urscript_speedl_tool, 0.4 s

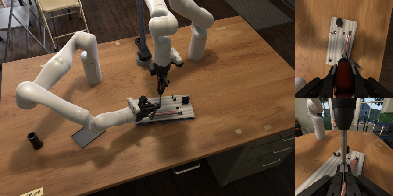R 42 1016 780, 81 27 52, 54 0 -84, 2. L 62 859 793, 2 100 1, 31 0 -95, 32. Camera 1109, 0 77 63, 100 0 0

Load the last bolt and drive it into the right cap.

speedl(in_tool([0.000, 0.000, 0.000, 0.00, 0.00, 0.00]), a=5) # right
rq_move(205) # right
speedl(in_tool([0.000, 0.000, -0.001, 0.00, 0.00, 0.00]), a=5) # left
rq_move(255) # left
